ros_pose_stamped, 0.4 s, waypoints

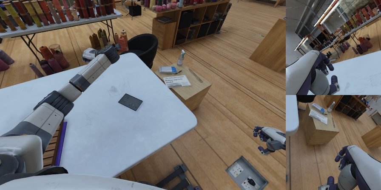R 420 -448 129, 0 0 -100, 100 0 0, 26, tips 16 18 107, 16 76 107, 6 44 75, -10 40 66, -21 39 59. L 675 454 258, 15 48 -86, -26 -82 -50, 5, tips 17 -33 106, 18 -62 108, 6 -43 74, -10 -40 66, -21 -39 60. Base. Head 12 49. Camera 126 16 684, 64 14 -76, 21 -98 0
right_pose: {position: {x: 0.4199, y: -0.4484, z: 0.1285}, orientation: {x: -0.709, y: -0.706, z: 0.000, w: 0.001}}
right_gripper: {position: 0.0264}
right_thumb: {thumb_x: 0.0163, thumb_y: 0.0183, thumb_z: 0.1067}
right_index: {index_x: 0.0162, index_y: 0.0758, index_z: 0.1075}
right_middle: {middle_x: 0.0064, middle_y: 0.0436, middle_z: 0.0745}
right_ring: {ring_x: -0.0099, ring_y: 0.0403, ring_z: 0.0659}
right_little: {little_x: -0.0211, little_y: 0.0389, little_z: 0.0595}
left_pose: {position: {x: 0.6754, y: 0.4541, z: 0.2580}, orientation: {x: -0.954, y: 0.147, z: -0.041, w: 0.258}}
left_gripper: {position: 0.0051}
left_thumb: {thumb_x: 0.0174, thumb_y: -0.0326, thumb_z: 0.1062}
left_index: {index_x: 0.0181, index_y: -0.0621, index_z: 0.1081}
left_middle: {middle_x: 0.0065, middle_y: -0.0433, middle_z: 0.0742}
left_ring: {ring_x: -0.0096, ring_y: -0.0404, ring_z: 0.0664}
left_little: {little_x: -0.0214, little_y: -0.0390, little_z: 0.0596}
base: {forward: 0.0000, left: 0.0000, turn_left: 0.000}
head: {pan: 0.211, tilt: 0.862}

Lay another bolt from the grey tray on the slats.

right_pose: {position: {x: 0.4196, y: -0.4481, z: 0.1287}, orientation: {x: -0.709, y: -0.706, z: 0.000, w: 0.001}}
right_gripper: {position: 0.0263}
right_thumb: {thumb_x: 0.0165, thumb_y: 0.0181, thumb_z: 0.1068}
right_index: {index_x: 0.0162, index_y: 0.0759, index_z: 0.1074}
right_middle: {middle_x: 0.0064, middle_y: 0.0437, middle_z: 0.0744}
right_ring: {ring_x: -0.0101, ring_y: 0.0406, ring_z: 0.0659}
right_little: {little_x: -0.0209, little_y: 0.0396, little_z: 0.0601}
left_pose: {position: {x: 0.6265, y: 0.3509, z: 0.1380}, orientation: {x: -0.982, y: 0.151, z: -0.021, w: 0.116}}
left_gripper: {position: 0.0052}
left_thumb: {thumb_x: 0.0175, thumb_y: -0.0325, thumb_z: 0.1062}
left_index: {index_x: 0.0175, index_y: -0.0621, index_z: 0.1080}
left_middle: {middle_x: 0.0064, middle_y: -0.0438, middle_z: 0.0743}
left_ring: {ring_x: -0.0102, ring_y: -0.0404, ring_z: 0.0664}
left_little: {little_x: -0.0211, little_y: -0.0390, little_z: 0.0602}
base: {forward: 0.0001, left: -0.0001, turn_left: 0.000}
head: {pan: 0.209, tilt: 0.862}
